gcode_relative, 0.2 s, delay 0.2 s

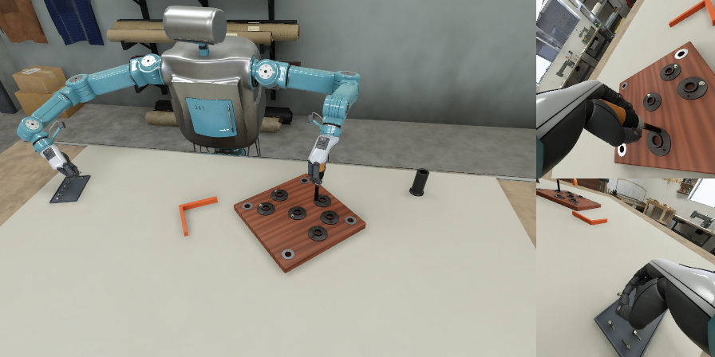R 528 -417 804, -23 31 -92, 79 62 1, 0, tips 18 40 106, 19 54 108, 6 45 64. L 533 474 894, 5 9 -100, -94 35 -1, 21, tips 17 -22 125, 25 -60 126, 6 -56 125. Base. Camera 1351 481 1550, -76 -16 -63, -18 98 -3

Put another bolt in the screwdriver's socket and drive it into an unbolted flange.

T1 G91 G1 X6.3 Y40.1 Z18.6 A6.9 B4.7 C-0.2 S0.6
T2 G91 G1 X1.6 Y-5.4 Z19.6 A0.0 B0.0 C0.0 S5.5
T2 M100 (thumb) -0.9 0.0 0.1
